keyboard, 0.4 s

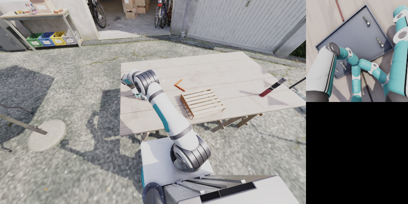R -118 800 665, 40 90 16, -83 43 -35, 4, tips 0 -9 130, 96 -31 142, 7 7 132, -7 7 132, -96 -31 142. Base. Head -11 55. Camera 1573, 0 82 58, 100 0 0

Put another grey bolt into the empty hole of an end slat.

> a6 f1 s2 x2 index 2 -1 -1
